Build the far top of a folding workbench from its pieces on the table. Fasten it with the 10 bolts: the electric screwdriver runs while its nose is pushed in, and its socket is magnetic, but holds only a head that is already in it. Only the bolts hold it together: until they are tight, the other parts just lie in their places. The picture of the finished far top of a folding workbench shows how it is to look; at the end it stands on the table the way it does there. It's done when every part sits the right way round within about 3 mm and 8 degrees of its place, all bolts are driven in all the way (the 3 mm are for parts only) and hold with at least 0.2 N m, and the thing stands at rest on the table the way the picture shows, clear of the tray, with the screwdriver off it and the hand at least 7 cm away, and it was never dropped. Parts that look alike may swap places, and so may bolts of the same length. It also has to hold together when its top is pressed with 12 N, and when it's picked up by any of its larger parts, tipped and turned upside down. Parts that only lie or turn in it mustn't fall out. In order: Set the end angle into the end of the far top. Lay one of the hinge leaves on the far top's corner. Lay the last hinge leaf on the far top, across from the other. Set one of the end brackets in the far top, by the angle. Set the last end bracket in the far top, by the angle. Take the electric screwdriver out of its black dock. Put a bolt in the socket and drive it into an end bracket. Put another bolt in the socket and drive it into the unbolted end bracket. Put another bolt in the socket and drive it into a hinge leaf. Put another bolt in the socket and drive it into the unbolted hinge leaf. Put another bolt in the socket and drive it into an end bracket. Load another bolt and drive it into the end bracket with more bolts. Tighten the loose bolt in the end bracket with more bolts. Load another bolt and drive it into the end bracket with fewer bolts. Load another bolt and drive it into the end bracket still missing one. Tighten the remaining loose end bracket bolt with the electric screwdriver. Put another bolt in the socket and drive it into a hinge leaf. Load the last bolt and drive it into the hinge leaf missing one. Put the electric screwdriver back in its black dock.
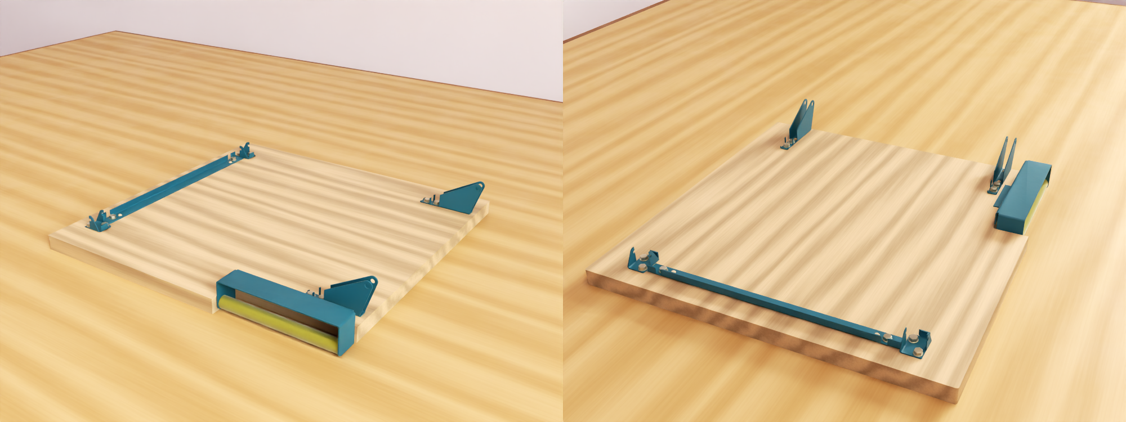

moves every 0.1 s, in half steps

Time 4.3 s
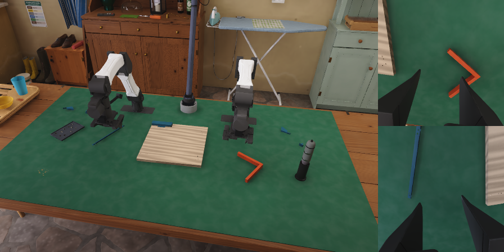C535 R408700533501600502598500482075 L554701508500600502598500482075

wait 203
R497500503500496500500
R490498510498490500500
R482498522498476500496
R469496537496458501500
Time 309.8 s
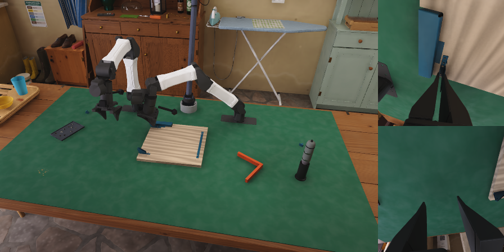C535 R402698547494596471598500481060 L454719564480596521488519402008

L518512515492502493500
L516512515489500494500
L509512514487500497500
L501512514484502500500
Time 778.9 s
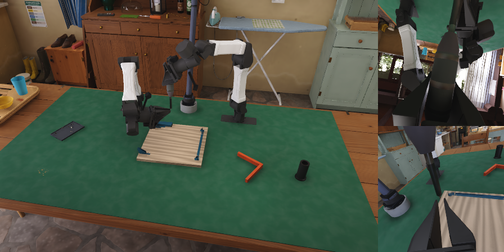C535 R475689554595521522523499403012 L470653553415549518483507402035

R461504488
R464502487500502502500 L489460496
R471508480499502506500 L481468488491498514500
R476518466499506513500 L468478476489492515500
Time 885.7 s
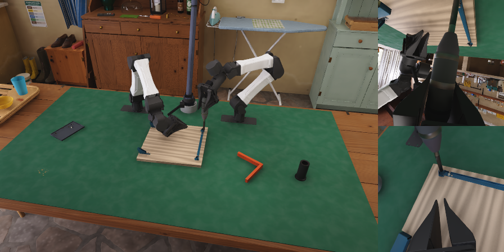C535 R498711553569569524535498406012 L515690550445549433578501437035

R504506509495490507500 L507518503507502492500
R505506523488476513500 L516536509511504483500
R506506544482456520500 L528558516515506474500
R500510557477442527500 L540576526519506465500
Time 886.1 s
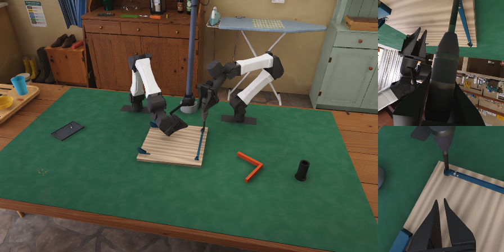C535 R499711557561574528546495412012 L515691550445551434577501436035

R493514561480436529500 L555596535523506456500
R488522556483442526500 L566610539526506451500
R488536539489458517500 L568610540526506451500
R491544524494476510500 L567610543
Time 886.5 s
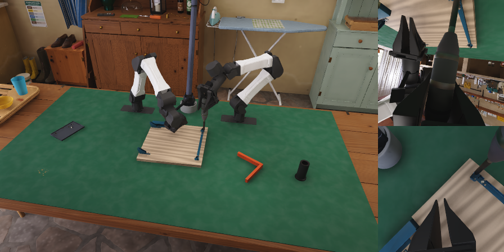C535 R497715566538585536574496432012 L515692550445552434577500436035

R496540511497488505500
R499532506
R501524504 L567608543
R499522504500498502500
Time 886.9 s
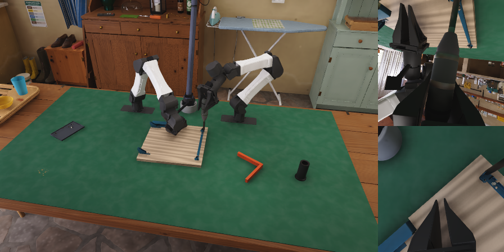C535 R497720567535586537577496436012 L515692550446552434577500436035

R495522503499498504500
R490526500498498509500 L560596540524506458500
R484538500497498513500 L537558527515504474500
R479546498495496515500 L517524513506502490500
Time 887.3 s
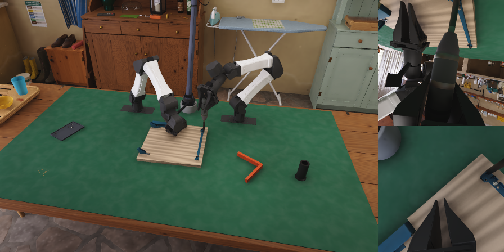C535 R497721567535586536577496436012 L515691550445551434577500436035

R479550498496496517500 L505502505502502500500
R477550499 L496492499498500502500
L496490499497500503500
R477550499494496518500 L497490497497500503500
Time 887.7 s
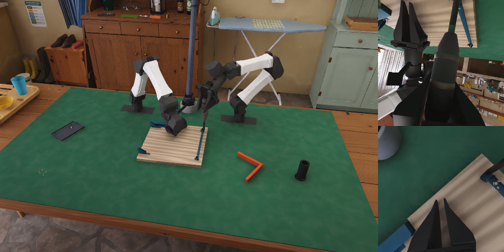C535 R497721567535586536577496436012 L515690550444550434577502436035

hold
hold
hold
hold
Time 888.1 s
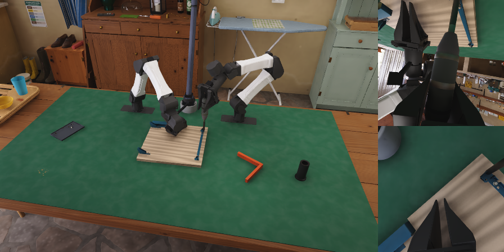C535 R497721567535586536577496436012 L515690550444550434577502436035

hold
hold
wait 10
L495490495497498503500
L491486496497494505500
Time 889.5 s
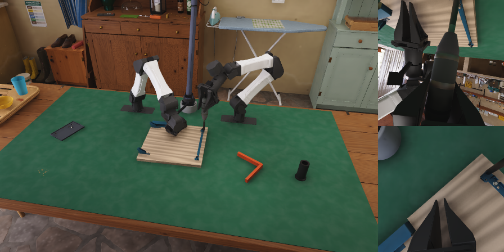C535 R497721567535586536577496436012 L515690550443550434577502436035

L490474490496490509500
L487464487493486514500
L490458484493482514500
L492456483493482514500
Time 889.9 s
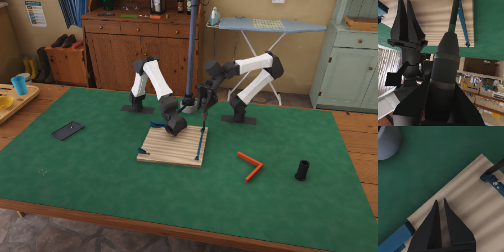C535 R497721567535586536577496436012 L515690550448550431581502441035

L492452483493484514500
L491448486
L489444486
L489440488
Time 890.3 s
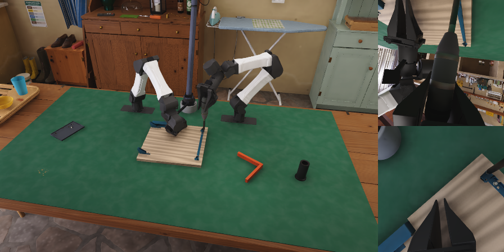C535 R497721567535586536577496436012 L515688549451551429583502444035

L489438488
L489440488
L488446490
hold
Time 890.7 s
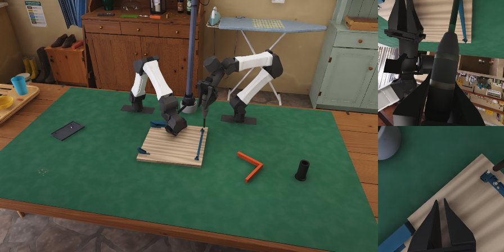C535 R497721567535586536577496436012 L516685549451550428583502445035

hold
hold
hold
hold
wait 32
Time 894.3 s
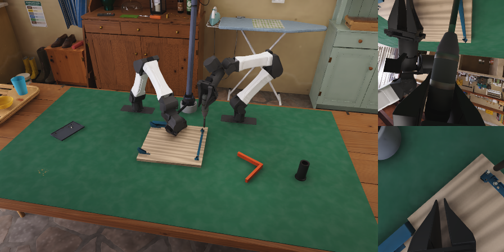C535 R497721567535586536577496436012 L516685549451550428583502445035

hold
hold
hold
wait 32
R481542498497498515500 L487458488
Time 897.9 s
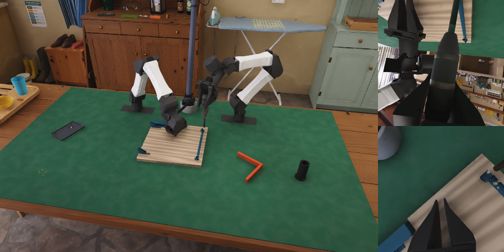C535 R497721567535586536577496436012 L516685549451550428583502445035

R487526497498500509500 L487450487493496514500
R494512499499502504500 L485432487
R500498498500502500500 L484406483
R502488498 L483380477
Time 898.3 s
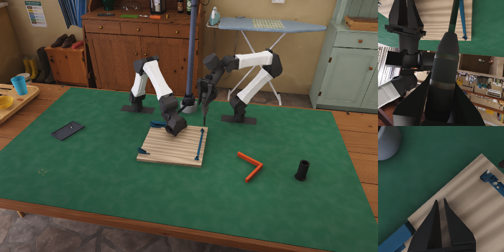C535 R497721567535586537576496435012 L516681549452551428584501445035

R502478498 L481360471
R498464490498500498500 L478350466
R492448483495502497500 L478348464
R479446470491502498500 L468356464
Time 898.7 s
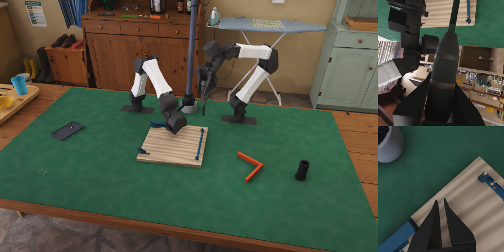C535 R496716567535586537576497435012 L514662545452550428584502446035

R458454448490508500500 L450370468
R437470430490512500500 L425390474493498514500
R421484421490514502500 L401414477
R413490419488514503500 L382434485
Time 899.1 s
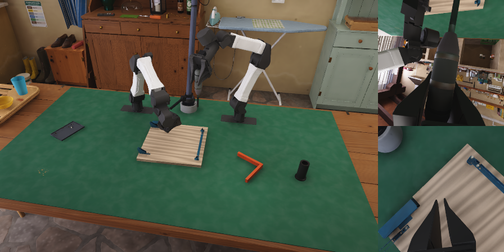C535 R487710556537588530572493431012 L504648541453550428584502446035

R407492420488514503500 L371446491
R399494424488516503500 L370454498493498516500
R391496432489516505500 L372460504
R386496439491516506500 L387466508
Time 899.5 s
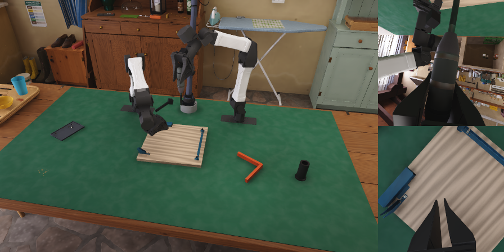C535 R470709543538590520566488426012 L484646541453550427584501446035

R384496446491516506500 L410468510493498516500
R381494454491516506500 L442468507
R379494463493516506500 L467464501
R377494472493514508500
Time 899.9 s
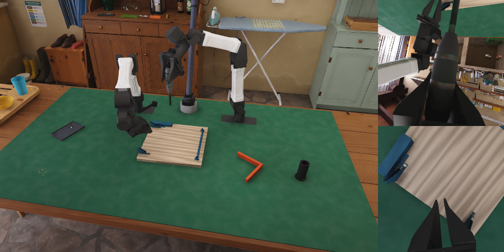C535 R450708535536592511559486420012 L473647544452550428584501446035

R376492478493514508500
R374492485493514508500
R371492491495516507500
R371492500496516509500
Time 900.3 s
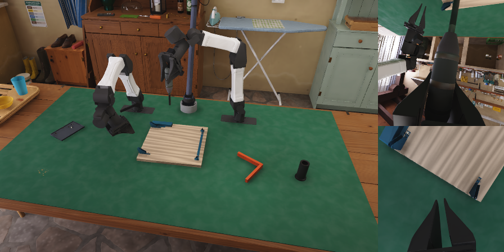C535 R428707531533594504552485416012 L473647544452550428584501446035

R373492509498514509500
R375494517498514509500
R376494525500514508500
R376494533500514508500
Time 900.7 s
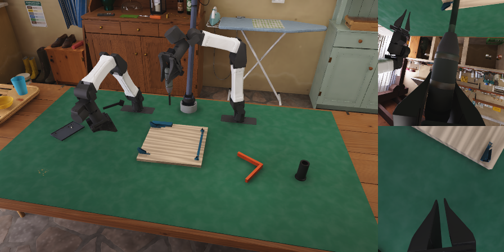C535 R407705534528596499546486412012 L473647544452550428584501446035

R378492541500514508500
R379494547500516508500
R379500547500520510500
R380506549501524512500
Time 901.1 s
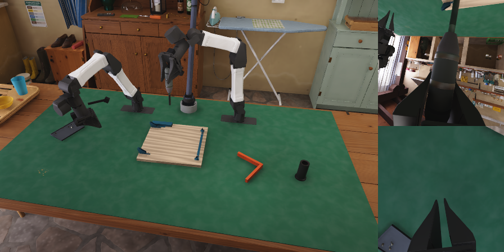C535 R386704541522597496538488408012 L473647544452550428584501446035

R382510552501526514500
R385514556501528516500
R388516559501528516500
R391518565503528516500
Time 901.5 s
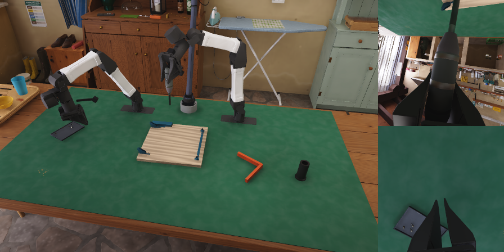C535 R366706550512599494523491403012 L473647544452550428584501446035

R395518572505530515500
R399518580505530515500
R402516585505530515500
R413520587507528513500
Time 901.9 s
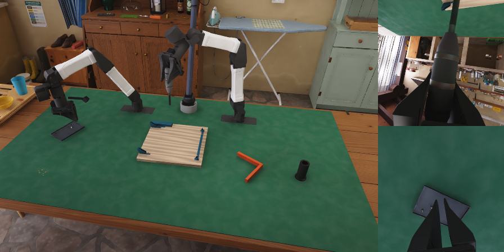C535 R348709562502600495507495400012 L473647544452550428584501446035

R427526586508526510500
R444538574508520507500
R464546553505514503500
R480550531504508501500
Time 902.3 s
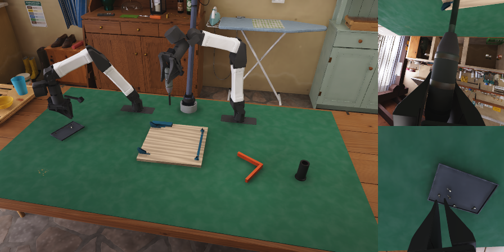C535 R337714575496600499494499400012 L473647544452550428584501446035

R491542516
R497530507
hold
hold
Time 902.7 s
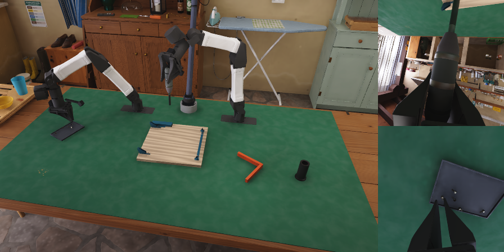C535 R336719576495600500493499400012 L473647544452550428584501446035

hold
R501506504
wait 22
R498506502500502500500
R498510500500514500500
R498514500498528498500
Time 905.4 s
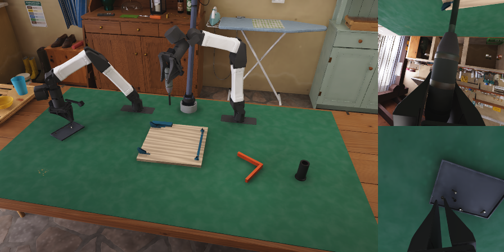C535 R336719576495600500490499400012 L473647544452550428584501446035

R496520499498534498500
R494528499498532498500
R496528499498522498500
R498526500500512498500
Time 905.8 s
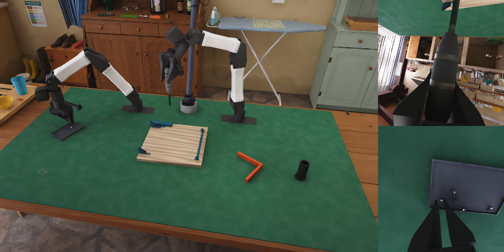C535 R335723576496600499473498404012 L473647544452550428584501446035

R500522500
R500518500
hold
R501510504500502500488
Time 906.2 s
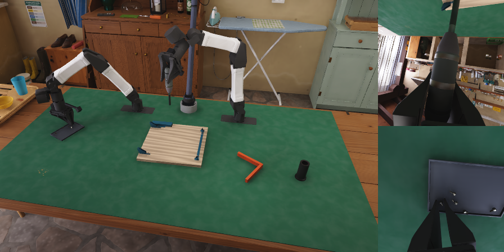C535 R335725576496600499471498404012 L473647544452550428584501446035

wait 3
R503510503
hold
hold
R504498499
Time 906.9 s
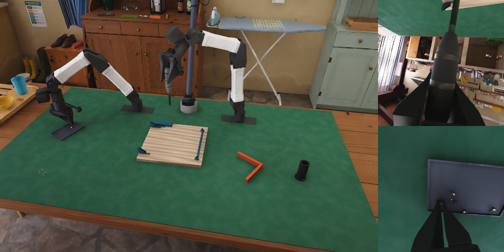C535 R335725576495600499471497404006 L473647544452550428584501446035

R505486493500500500500
R515482484500500500500
R528482469500498500500
R539486455
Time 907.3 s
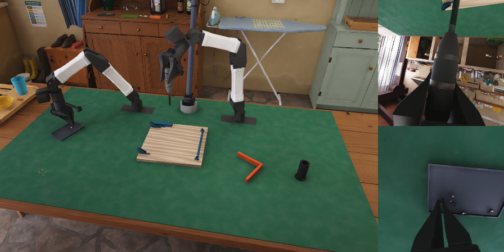C535 R337723573496600499471498404006 L473647544452550428584501446035

R546492449
R540506458
R529516473
R516520488500502498500
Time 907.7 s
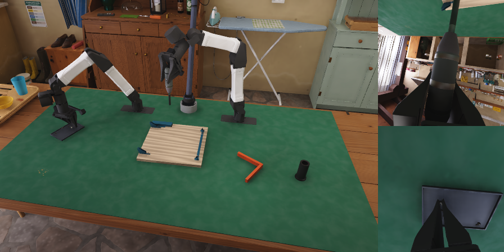C535 R344724566496600499472498404006 L473647544452550428584501446035

R507516494
hold
R502506498500500500515
R502506498500500500507
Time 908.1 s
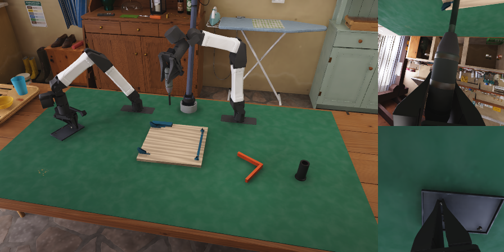C535 R345725566497600499471498404006 L473647544452550428584501445035

hold
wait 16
R499500496
R498488498500500502500
R494476499
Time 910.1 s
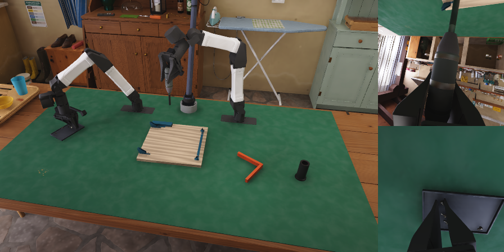C535 R345724566497600499471499404013 L473647544452550428584501446035

R486466503499500504503
R484466501
R484474503498500502500
R487482505500500502495
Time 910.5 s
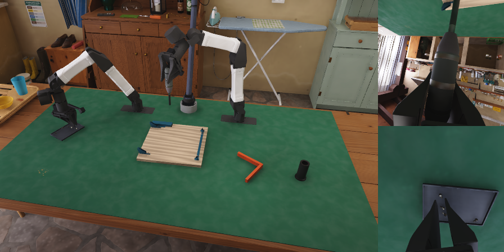C535 R343720567496600499471498404016 L473647544452550428584501446035

hold
hold
hold
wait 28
R502506500500496498500
